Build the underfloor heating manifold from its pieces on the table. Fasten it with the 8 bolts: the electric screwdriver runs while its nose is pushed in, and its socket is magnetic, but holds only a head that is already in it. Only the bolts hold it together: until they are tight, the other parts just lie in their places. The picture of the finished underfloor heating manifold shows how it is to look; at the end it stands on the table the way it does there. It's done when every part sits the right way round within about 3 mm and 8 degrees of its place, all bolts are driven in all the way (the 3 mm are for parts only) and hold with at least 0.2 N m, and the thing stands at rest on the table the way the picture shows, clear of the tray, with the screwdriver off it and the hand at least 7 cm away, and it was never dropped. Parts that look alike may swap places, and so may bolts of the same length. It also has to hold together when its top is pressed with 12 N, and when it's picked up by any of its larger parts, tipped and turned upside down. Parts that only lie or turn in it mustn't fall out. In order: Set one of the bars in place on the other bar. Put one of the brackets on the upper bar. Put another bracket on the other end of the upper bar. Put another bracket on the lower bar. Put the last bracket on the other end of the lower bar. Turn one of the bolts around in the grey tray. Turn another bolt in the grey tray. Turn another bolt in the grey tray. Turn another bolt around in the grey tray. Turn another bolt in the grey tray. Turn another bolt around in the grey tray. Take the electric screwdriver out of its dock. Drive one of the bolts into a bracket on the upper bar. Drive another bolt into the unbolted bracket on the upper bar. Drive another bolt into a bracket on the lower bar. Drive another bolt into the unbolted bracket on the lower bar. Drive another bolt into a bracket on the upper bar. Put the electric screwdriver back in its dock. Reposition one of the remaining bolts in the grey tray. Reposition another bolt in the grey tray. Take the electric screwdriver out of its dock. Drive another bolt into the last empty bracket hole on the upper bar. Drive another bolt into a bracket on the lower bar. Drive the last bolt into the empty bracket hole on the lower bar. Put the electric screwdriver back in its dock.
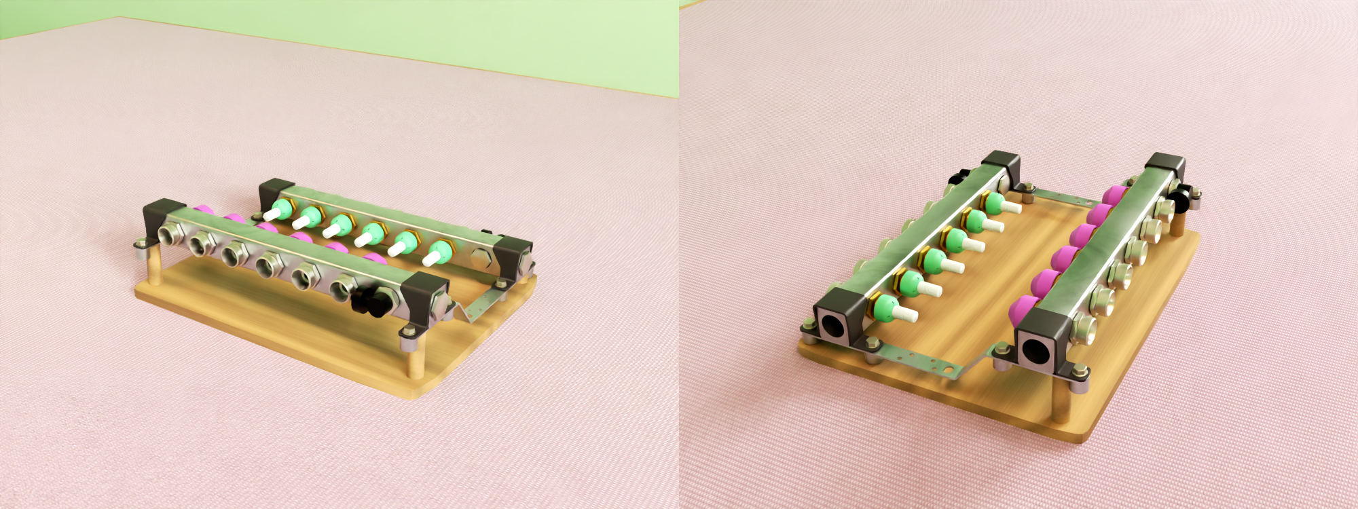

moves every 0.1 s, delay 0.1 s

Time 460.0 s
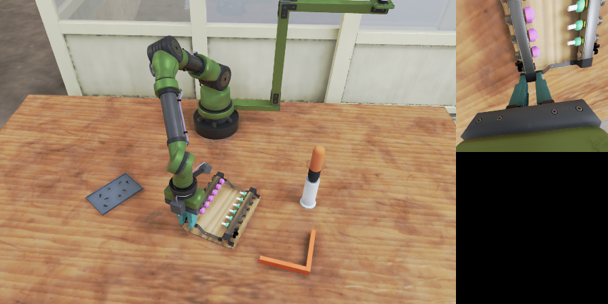C542 R474709408500600500590500456029e461618477

R500500500
hold
hold
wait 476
R500496500
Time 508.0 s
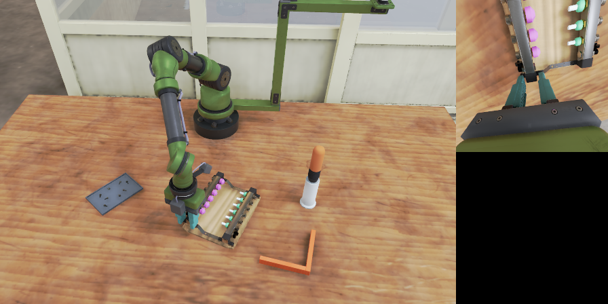C542 R474709408500600500590500456028e461618477

R500491501
R496483503500498500500
R490477507501495500503
R480478516501489500500e490487521
